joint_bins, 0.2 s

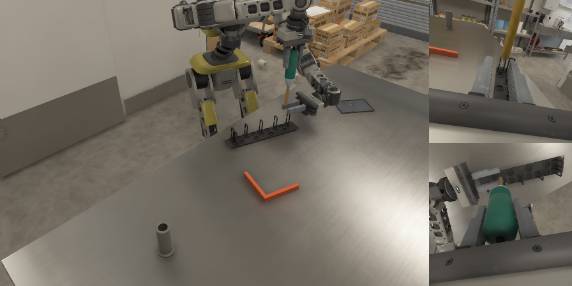R joints 109 5 -89 59 -75 102 56, 504 -2 1069, 0 1 -100, 1 -100 -1, 36. L joints 33 16 -26 69 -64 71 -86, 507 8 888, 3 -100 2, -100 -3 0, 22. Torso joints 360. Base. Camera 1400 -678 1590, -72 32 -62, 40 92 0

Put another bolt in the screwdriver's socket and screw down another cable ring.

130 130 129 131 129 130 129 60 126 131 129 131 129 129 129 51 128 128 128 128
